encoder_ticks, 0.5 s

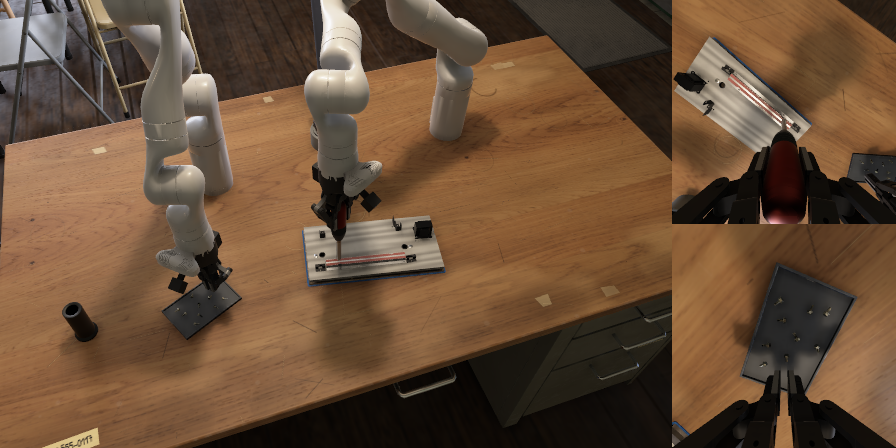R joints -12 31 1 124 -6 26 -24, 400 -398 55, 0 3 -100, -68 -73 -2, 7. L joints 78 51 63 68 -44 85 -52, 429 -113 204, 1 1 -100, 50 -86 0, 32. Camera 1155 -357 1109, -60 20 -77, 31 95 0
1909,2398,2062,3459,1982,2344,1771,7,2934,2631,2765,2816,1549,3012,1453,32

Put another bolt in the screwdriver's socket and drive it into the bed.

1949,2403,2096,3470,1987,2321,1724,9,2934,2630,2765,2816,1549,3012,1453,0
